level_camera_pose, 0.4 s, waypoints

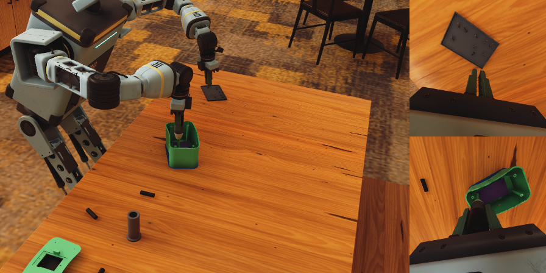R -39 985 1571, 1 100 0, 9 -1 100, 34. L 80 1071 2092, 9 99 6, 55 0 -84, 6. Base. Camera 1923, 3 55 84, 100 -6 0
R490746643501600500509499600034 L520768773509599506555500416006 B500500500

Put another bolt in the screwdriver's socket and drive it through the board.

R490746643501600501509499600000 L521777781501600500510500400008
